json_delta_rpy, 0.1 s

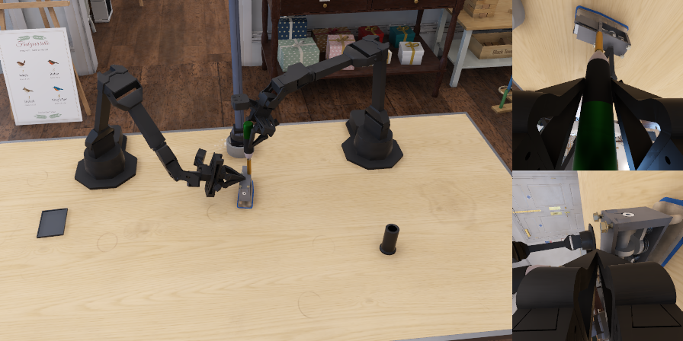R 253 -15 89, -13 96 -26, 2 -26 -97, 0. L 228 11 206, 7 -45 -89, 99 16 0, 31. Camera 1480 -94 1152, -76 8 -64, 10 99 0

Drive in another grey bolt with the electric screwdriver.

{"left": {"position": {"x": 0.0, "y": 0.0, "z": -0.3}, "grip": 0.39}}
